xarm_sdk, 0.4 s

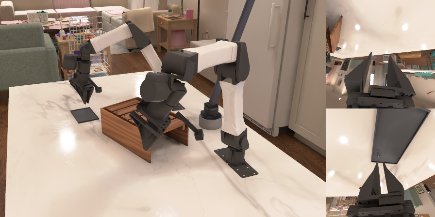R 476 -347 812, 16 -20 -97, 87 50 4, 14. L 415 396 956, 46 -38 -80, 65 76 0, 45. Camera 699 1231 1443, -33 -86 -40, -93 36 0
right.set_servo_cartesian([476.3, -347.5, 812.1, 177.8, 14.9, 119.3])
right.set_gripper_position(156)
left.set_servo_cartesian([414.8, 395.6, 956.4, 179.8, 36.5, 139.6])
left.set_gripper_position(514)

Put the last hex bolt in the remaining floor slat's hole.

right.set_servo_cartesian([475.4, -351.0, 794.0, 178.3, 14.7, 117.8])
left.set_servo_cartesian([414.8, 395.6, 956.7, 179.7, 36.5, 139.6])
